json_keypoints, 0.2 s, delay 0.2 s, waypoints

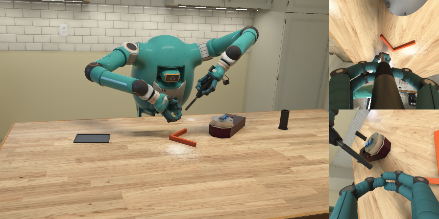R 566 -68 90, 0 82 -57, 63 -45 -64, 0, tips 0 -5 128, 12 5 130, -12 6 129. L 576 18 195, 0 -62 -78, 100 4 -4, 19, tips 0 20 129, 12 -17 130, -12 -14 130. Base. Camera 1915 -524 527, -92 26 -28, 26 97 4
{"right": {"points": [565.4, -166.2, 158.2, 559.5, -63.2, 96.0, 572.1, -72.1, 83.3], "thumb": [0.0, -5.3, 127.9], "index": [11.5, 5.5, 129.6], "middle": [-11.5, 6.1, 129.1]}, "left": {"points": [576.3, 93.0, 289.3, 595.5, 19.2, 194.6, 556.6, 17.6, 196.0], "thumb": [0.0, 20.2, 128.9], "index": [11.5, -17.3, 130.3], "middle": [-11.5, -14.3, 130.0]}, "base": [0.0, 0.0, 0.000]}

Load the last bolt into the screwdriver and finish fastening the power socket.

{"right": {"points": [566.0, -166.5, 157.8, 559.8, -63.3, 95.9, 573.1, -72.7, 82.5], "thumb": [0.0, -5.1, 127.6], "index": [11.5, 5.7, 129.5], "middle": [-11.5, 6.6, 129.1]}, "left": {"points": [573.6, 112.7, 271.7, 585.9, 28.9, 185.8, 561.3, 28.1, 186.6], "thumb": [0.0, 7.1, 122.5], "index": [11.5, -3.4, 123.3], "middle": [-11.5, -5.4, 125.3]}, "base": [0.0, -0.5, 0.000]}
